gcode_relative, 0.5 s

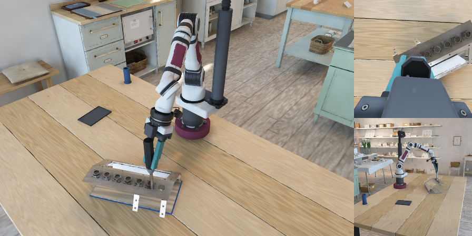R 444 197 232, 35 -1 -94, -5 -100 -1, 28. Camera 838 678 850, -59 -55 -59, -68 73 0

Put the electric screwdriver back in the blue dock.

G91 G1 X-4.4 Y-20.9 Z43.4 A0.1 B0.1 C-0.5 S0.0
